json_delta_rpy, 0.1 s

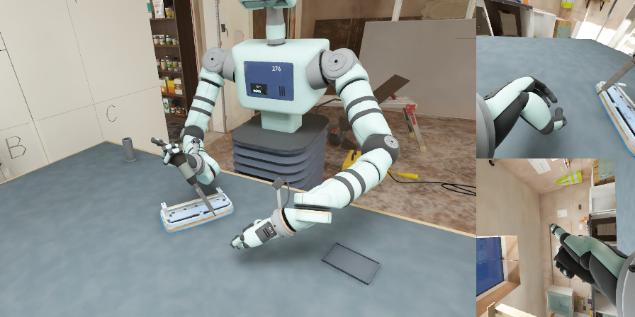R 560 -31 277, 29 45 84, 89 -46 -7, 0, tips 61 77 66, 17 31 72, 4 22 60. L 568 153 67, -34 -73 -60, -94 27 21, 5, tips 14 -27 90, 15 -53 91, 5 -37 62. Base. Camera 1032 457 549, -75 -49 -44, -52 85 -4

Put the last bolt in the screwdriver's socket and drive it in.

{"right": {"position": {"x": -2.7, "y": 3.0, "z": -1.1}, "rotation": {"roll": -3.5, "pitch": 0.8, "yaw": -2.2}}}
